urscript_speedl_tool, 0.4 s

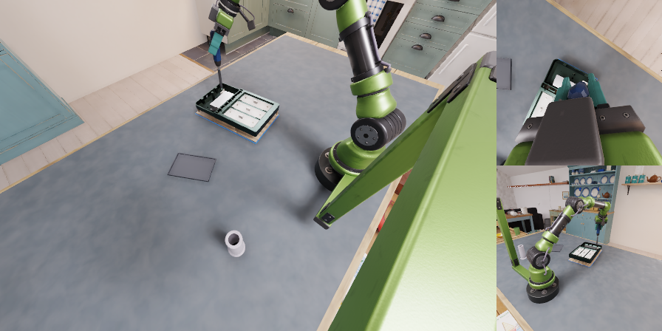R -129 309 722, -50 87 -2, -6 -1 100, 34. Camera 533, 0 84 55, 100 0 0

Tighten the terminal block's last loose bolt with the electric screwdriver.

speedl(in_tool([-0.025, 0.026, -0.003, 0.01, 0.00, -0.02]), a=5)
rq_move(255)
